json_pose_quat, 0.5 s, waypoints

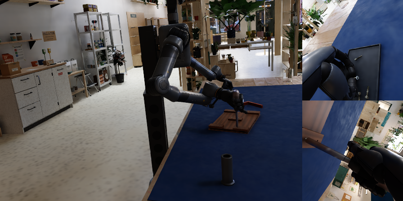R 341 -363 140, 11 -94 -31, 99 13 -3, 0, tips 66 96 78, 24 34 80, 6 29 69, -12 26 64. L 450 552 2, 0 0 -100, -83 -55 0, 0, tips 17 -37 107, 25 -56 109, 6 -44 75, -13 -40 66. Base. Camera 38 -1691 576, -10 96 -25, 99 7 -11
{"right": {"position": [0.341, -0.363, 0.140], "rotation": [0.434, 0.526, 0.614, -0.397], "gripper": 0.000, "thumb": [0.066, 0.096, 0.078], "index": [0.024, 0.034, 0.080], "middle": [0.006, 0.029, 0.069], "ring": [-0.012, 0.026, 0.064]}, "left": {"position": [0.450, 0.552, 0.002], "rotation": [0.001, 0.882, -0.472, 0.000], "gripper": 0.000, "thumb": [0.017, -0.037, 0.107], "index": [0.025, -0.056, 0.109], "middle": [0.006, -0.044, 0.075], "ring": [-0.013, -0.040, 0.066]}, "base": [0.000, 0.000, 0.000]}

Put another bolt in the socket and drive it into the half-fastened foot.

{"right": {"position": [0.341, -0.363, 0.136], "rotation": [0.434, 0.526, 0.614, -0.399], "thumb": [0.067, 0.095, 0.079], "index": [0.024, 0.035, 0.073], "middle": [0.006, 0.032, 0.062], "ring": [-0.012, 0.029, 0.057]}, "left": {"thumb": [0.017, -0.042, 0.107], "index": [0.024, -0.051, 0.109]}}
